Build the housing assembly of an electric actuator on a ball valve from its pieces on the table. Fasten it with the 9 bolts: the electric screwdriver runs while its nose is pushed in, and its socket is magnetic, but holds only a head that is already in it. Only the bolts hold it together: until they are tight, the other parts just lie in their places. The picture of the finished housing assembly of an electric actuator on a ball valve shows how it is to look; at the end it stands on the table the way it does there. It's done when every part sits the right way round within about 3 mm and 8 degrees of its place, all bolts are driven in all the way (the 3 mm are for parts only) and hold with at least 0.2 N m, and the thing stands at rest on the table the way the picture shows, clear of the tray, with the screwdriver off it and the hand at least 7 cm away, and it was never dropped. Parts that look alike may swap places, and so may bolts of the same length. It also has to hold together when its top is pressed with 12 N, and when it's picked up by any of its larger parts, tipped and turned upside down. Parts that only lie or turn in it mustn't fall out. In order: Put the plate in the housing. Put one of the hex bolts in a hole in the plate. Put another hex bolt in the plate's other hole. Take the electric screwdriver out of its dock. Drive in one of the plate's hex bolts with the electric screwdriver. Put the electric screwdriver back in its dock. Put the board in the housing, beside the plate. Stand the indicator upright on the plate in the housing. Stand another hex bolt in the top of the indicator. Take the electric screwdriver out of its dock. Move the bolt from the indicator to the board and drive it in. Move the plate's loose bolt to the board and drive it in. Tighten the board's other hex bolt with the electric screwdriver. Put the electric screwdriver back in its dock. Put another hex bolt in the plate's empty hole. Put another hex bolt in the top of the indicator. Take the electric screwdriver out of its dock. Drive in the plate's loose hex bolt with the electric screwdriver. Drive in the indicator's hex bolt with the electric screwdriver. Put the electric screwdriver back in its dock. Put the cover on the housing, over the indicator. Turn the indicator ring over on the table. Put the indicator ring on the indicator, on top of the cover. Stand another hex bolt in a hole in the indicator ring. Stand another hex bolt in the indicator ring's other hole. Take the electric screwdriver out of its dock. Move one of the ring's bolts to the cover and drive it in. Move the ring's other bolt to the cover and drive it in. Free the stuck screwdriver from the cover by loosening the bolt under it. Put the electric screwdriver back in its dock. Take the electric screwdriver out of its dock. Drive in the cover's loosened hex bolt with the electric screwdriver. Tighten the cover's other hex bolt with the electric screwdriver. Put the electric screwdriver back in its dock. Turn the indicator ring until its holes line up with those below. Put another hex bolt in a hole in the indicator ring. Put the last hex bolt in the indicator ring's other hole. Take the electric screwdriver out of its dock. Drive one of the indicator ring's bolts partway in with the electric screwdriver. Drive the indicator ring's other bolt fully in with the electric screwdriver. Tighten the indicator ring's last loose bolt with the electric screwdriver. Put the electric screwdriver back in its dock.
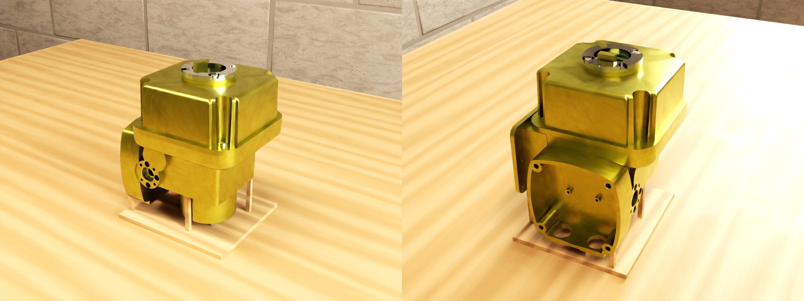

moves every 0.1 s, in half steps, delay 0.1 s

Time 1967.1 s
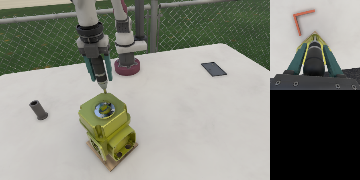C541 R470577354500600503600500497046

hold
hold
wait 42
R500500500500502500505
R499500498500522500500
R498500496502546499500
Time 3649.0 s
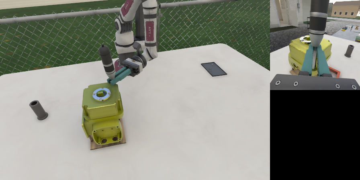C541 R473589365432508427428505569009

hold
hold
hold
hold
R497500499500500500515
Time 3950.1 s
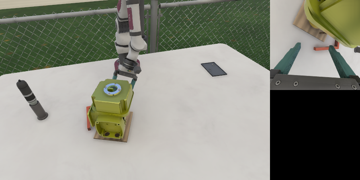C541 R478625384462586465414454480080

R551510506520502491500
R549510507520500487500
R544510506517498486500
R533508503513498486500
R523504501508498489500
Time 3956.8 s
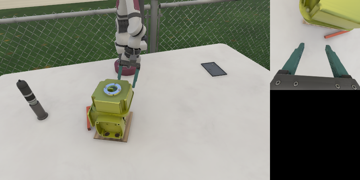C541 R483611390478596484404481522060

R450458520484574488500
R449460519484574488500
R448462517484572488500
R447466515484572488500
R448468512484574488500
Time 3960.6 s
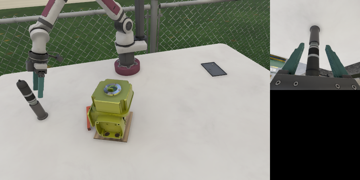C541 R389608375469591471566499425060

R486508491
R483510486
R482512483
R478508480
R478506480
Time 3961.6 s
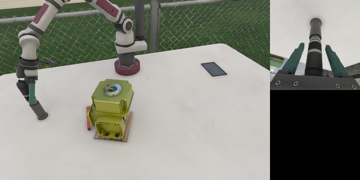C541 R382611368469591471566499425060

R500500500498500501460
R500500500498500501460
R500500500500500500460
R500500500500500500460
hold
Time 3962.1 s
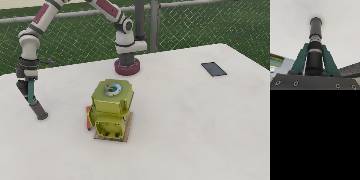C541 R382611369469591471566499425036

R499500498500500500500
hold
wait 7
R500498500
R502492499
R502484499
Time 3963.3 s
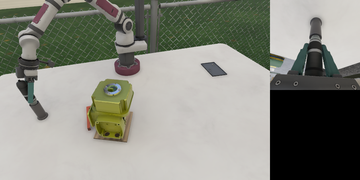C541 R382611369469591471566499425036

R499470498
R497456499
R498448501
R498446501
R498448501
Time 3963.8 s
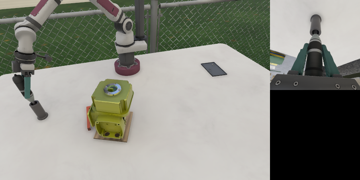C541 R382601368469591471566499425036

R501446502
R504446500
R513444500
R531446499501498497500
R552448499503498496500
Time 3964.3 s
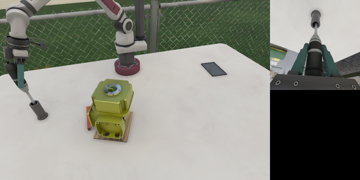C541 R384587369469591471567499425036

R574452498504498495500
R592454498504498495500
R603454497503500494500
R607456497505500493500
R607456497
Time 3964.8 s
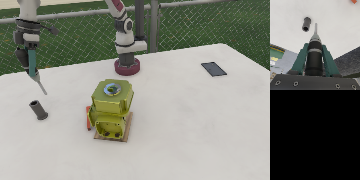C541 R405575368473592473567498426036

R606458495505500497500
R607462497
R607464497504502498500
R608466498
R609470500502504499500
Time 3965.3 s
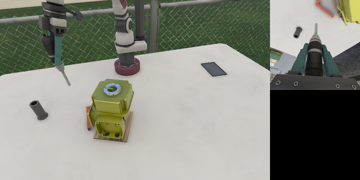C541 R433565368473594477566500425036

R609472500502504499500
R611474499500504500500
R611476499498504501500
R613480498496506502500
R614482497496506502500
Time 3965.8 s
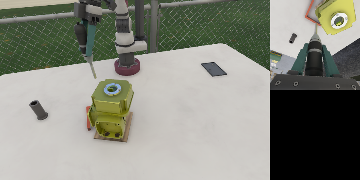C541 R462558368471593478563502423036

R612488496495506503500
R600494496494506501500
R585500497494504501500
R560506497496502500500
R537512496497502499500
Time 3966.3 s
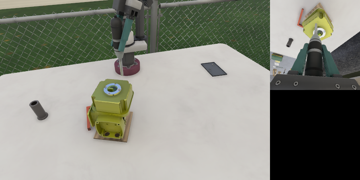C541 R487556368466591475559500419036

R517512498
R506508499
hold
hold
hold
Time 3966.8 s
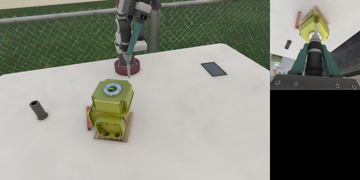C541 R490558367467591475558499419036

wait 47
R500500500
R498502501
R498506501
R498508501
R498510501
R500510500
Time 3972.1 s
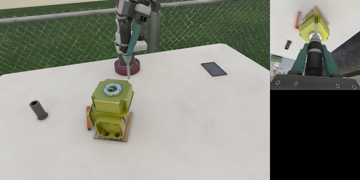C541 R489560367467591475558499419036

R501510502
R501510502
R500508500
R500508500
R500510500
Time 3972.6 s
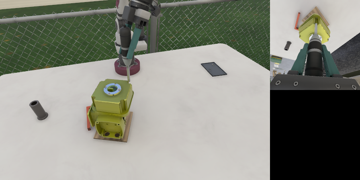C541 R489563367467591475558499419036

R501510502
R501510502
R503510501
R502510499
R500510500
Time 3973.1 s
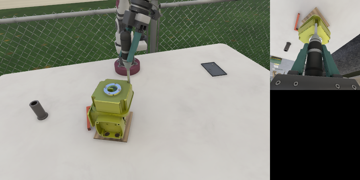C541 R490566367466591475558499419036

R498510501
R500508500
R500508500
R500508500
hold
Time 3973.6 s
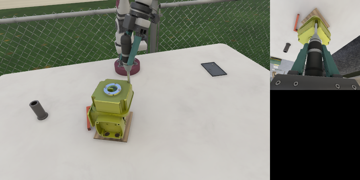C541 R489569367466591475558499419036

hold
hold
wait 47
R500500500
hold
R501502502
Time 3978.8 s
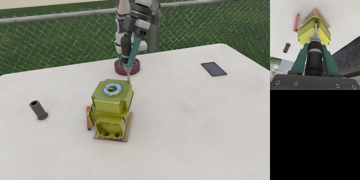C541 R489570367466591475558499419036

R501506502
R500508500
R500508500
R502508499
R503510501
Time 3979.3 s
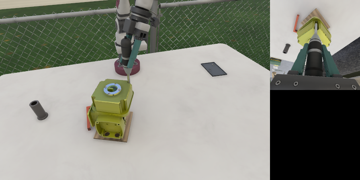C541 R489572367466591475558499419036

R503508501
R500506500
R500502500
R500500500
hold
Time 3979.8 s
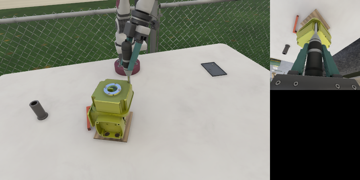C541 R490574367466591475558499419036

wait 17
R500500500
R500502500
R500502500
R500502500
R500502500
R501502502
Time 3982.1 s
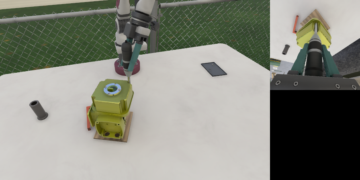C541 R490575367466591475558499419036

hold
R501500502
R500500500
R500500500
R500500500
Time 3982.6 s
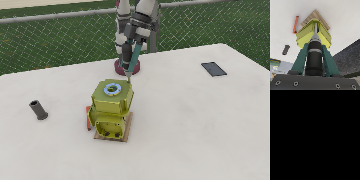C541 R490576367466591475558499419036

R502502499
hold
hold
hold
hold
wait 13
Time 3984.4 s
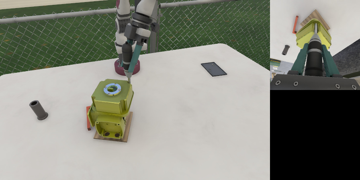C541 R490576367466591475558499419036

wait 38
R500502500
R498506501
hold
R498504501
hold
hold
hold
R500502500
R500500500
hold
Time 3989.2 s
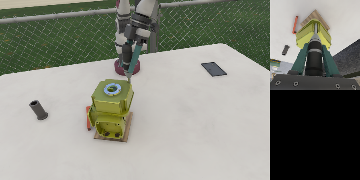C541 R490576367466591475558499419036

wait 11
R500500500
hold
R500498500
hold
R498496501
R498494501
R500494500
